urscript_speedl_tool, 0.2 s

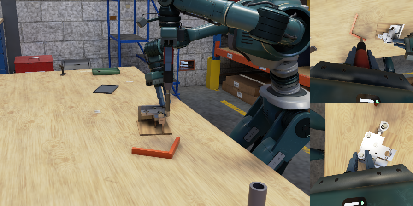R 44 415 1295, 22 94 -26, -77 0 -64, 21. L 44 226 1075, 0 100 0, 6 0 100, 31. Base. Camera 1267, 0 31 95, 100 -1 0

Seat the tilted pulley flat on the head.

speedl(in_tool([-0.005, 0.000, 0.018, 0.00, 0.00, 0.00]), a=5) # right
rq_move(255) # right
speedl(in_tool([0.000, 0.000, 0.000, 0.00, 0.00, 0.00]), a=5) # left
rq_move(255) # left
set_base([0.000, 0.000, 0.00])
